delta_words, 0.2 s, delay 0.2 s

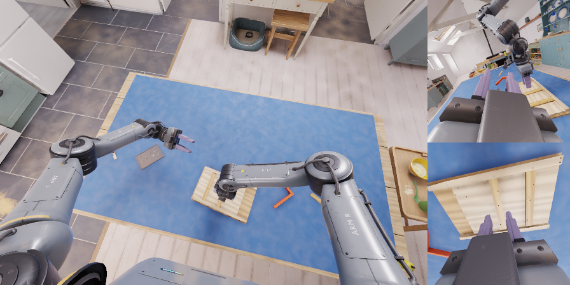R 52 853 60, 1 100 1, -92 1 39, 32. L -107 678 246, 87 -18 -46, -33 50 -80, 36. Base. Camera 933, 0 93 36, 100 0 0

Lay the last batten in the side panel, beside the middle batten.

R right 0 tipaway 0 L tipaway 0 B491468500
